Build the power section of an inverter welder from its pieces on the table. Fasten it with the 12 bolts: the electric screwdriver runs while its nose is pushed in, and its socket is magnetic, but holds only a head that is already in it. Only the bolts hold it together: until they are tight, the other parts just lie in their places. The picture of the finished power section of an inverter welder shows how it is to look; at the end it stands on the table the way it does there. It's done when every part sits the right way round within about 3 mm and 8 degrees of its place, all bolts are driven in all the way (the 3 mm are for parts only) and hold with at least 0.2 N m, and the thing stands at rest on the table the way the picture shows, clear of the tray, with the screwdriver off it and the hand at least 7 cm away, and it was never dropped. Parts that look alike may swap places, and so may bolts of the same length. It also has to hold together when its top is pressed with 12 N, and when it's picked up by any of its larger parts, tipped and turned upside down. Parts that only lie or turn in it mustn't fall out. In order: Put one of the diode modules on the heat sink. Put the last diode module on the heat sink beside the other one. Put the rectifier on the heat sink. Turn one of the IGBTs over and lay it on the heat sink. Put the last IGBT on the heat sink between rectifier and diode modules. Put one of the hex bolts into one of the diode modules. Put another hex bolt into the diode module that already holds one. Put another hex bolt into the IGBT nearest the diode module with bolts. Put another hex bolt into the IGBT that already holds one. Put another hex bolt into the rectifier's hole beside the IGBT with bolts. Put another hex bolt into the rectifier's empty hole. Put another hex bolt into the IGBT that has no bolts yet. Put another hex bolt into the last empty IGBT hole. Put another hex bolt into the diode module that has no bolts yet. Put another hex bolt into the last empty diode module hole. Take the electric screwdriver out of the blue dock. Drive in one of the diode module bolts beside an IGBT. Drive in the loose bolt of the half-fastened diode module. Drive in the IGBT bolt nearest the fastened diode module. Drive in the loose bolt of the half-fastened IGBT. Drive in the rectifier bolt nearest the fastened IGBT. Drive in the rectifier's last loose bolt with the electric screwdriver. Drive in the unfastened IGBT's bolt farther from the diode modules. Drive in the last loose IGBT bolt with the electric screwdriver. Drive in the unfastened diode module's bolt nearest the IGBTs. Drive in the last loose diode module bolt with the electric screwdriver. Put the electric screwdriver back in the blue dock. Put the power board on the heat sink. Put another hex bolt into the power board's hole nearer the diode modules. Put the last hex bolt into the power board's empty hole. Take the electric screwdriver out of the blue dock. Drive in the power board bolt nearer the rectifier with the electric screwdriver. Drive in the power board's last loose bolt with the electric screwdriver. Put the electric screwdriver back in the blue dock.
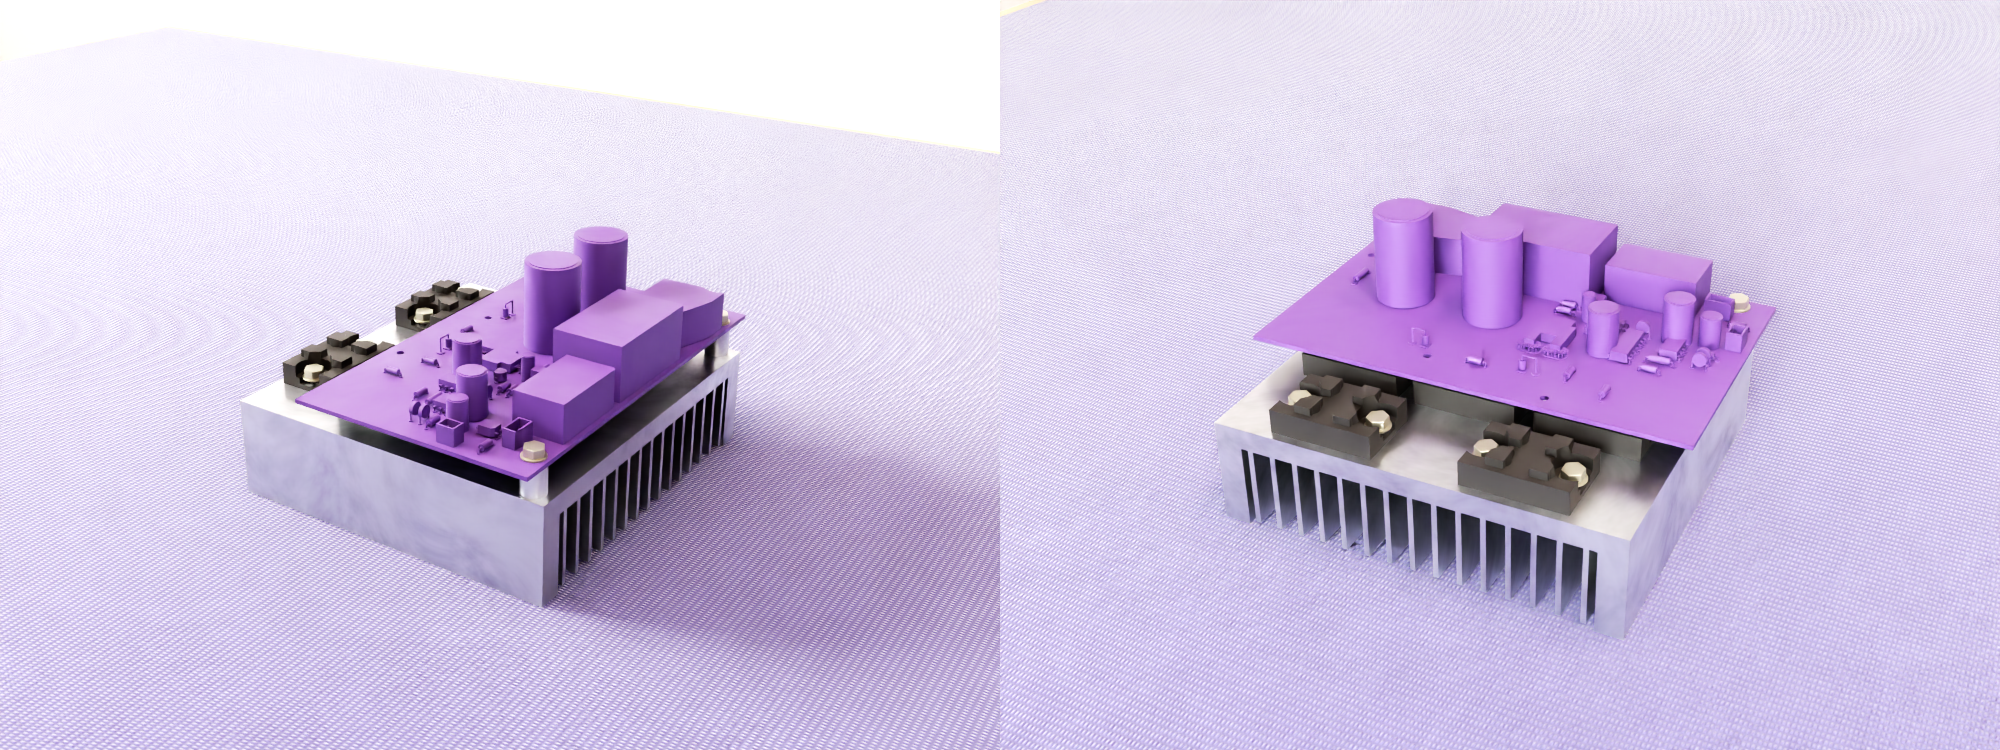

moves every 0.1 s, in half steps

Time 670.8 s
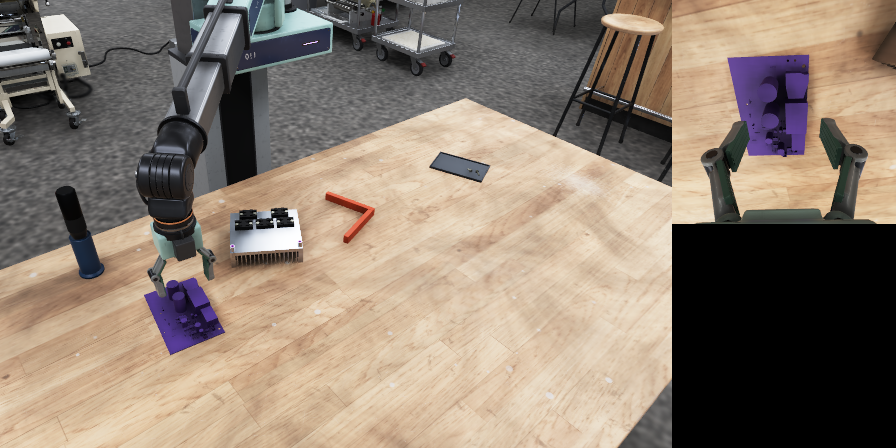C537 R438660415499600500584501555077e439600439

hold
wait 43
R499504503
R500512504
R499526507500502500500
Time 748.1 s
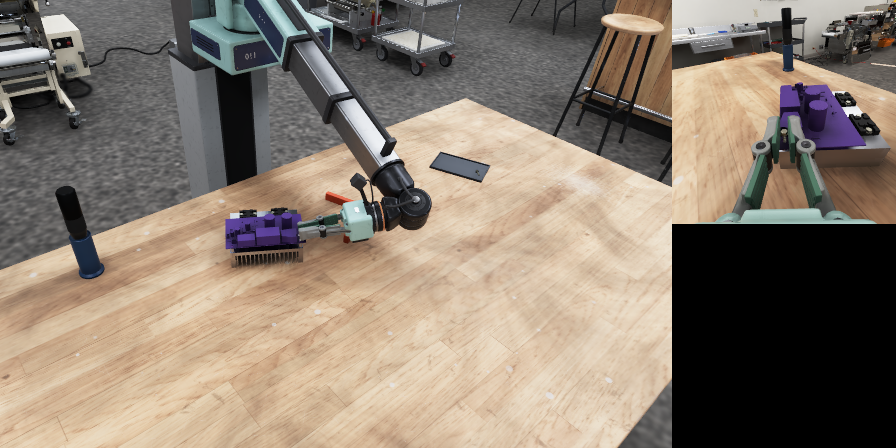C537 R491657452403515481481502598008e533639482

hold
R500502496
R495502496
R496502498
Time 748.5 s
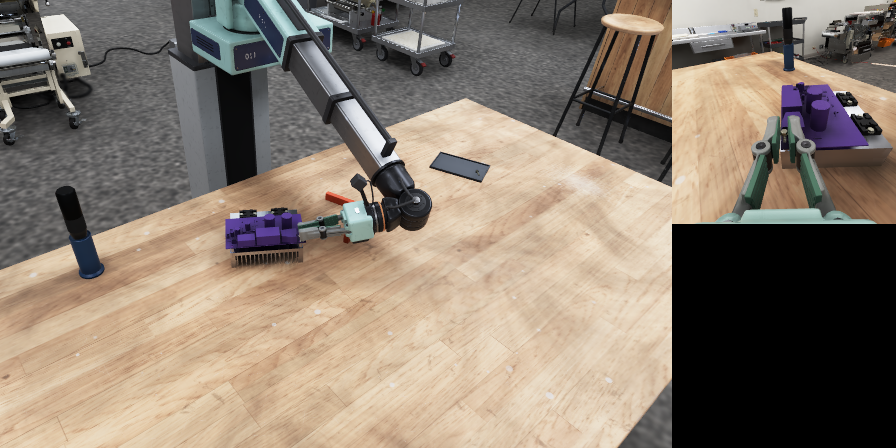C537 R491657451403515481481502598008e533639481

R496502500500502500500
R498500501500504500500
R498502501500502500500
R498502501500496500500
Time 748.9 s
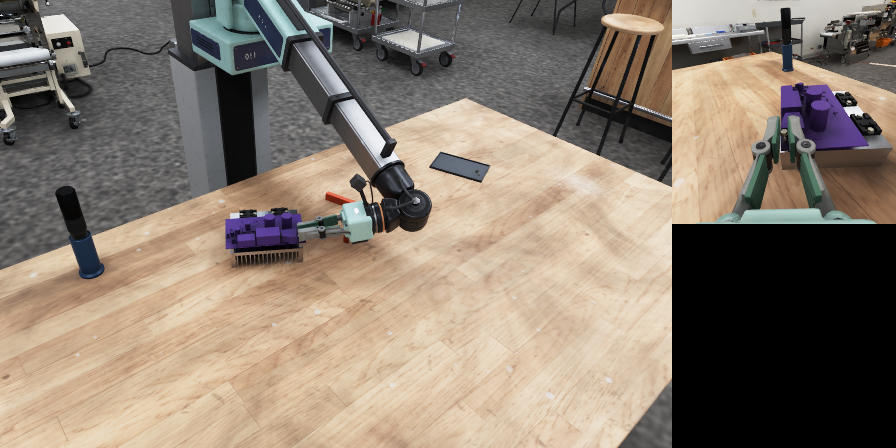C537 R491657451403515482483502598008e533639480

R498502501500494500500
hold
R499500498502502499500
R500500500502506499500
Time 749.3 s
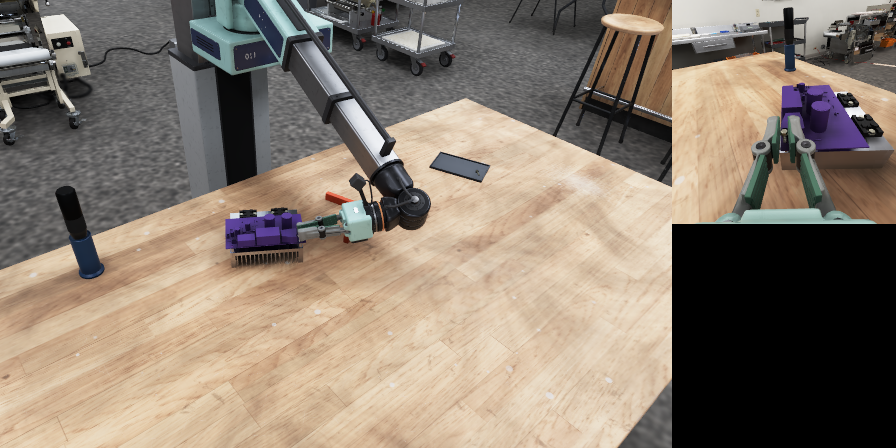C537 R491657451403515480480502598008e533639482

R500502500
R500502500500500500500
R498502501500494500500
R501502502
